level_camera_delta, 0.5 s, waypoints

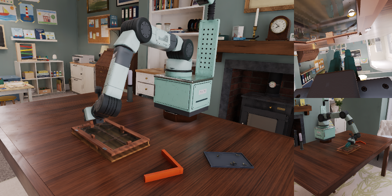R -249 314 861, -53 46 71, -80 1 -60, 11. Camera 395, 1 25 97, 100 -3 0

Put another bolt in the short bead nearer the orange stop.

R602496458471482475500
